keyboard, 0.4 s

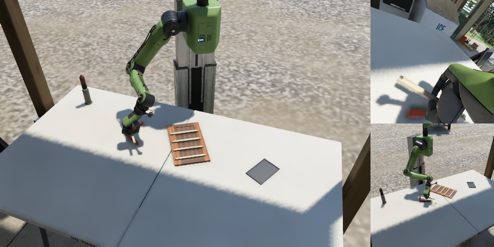R -299 1133 1238, 0 100 -3, -95 -1 -30, 0, tips 17 35 106, 18 57 108, 6 44 64, -10 42 57. Base. Camera 1197, -1 65 76, 100 1 0

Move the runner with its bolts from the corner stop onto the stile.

> d9 r7 s34 k1 q9 x1
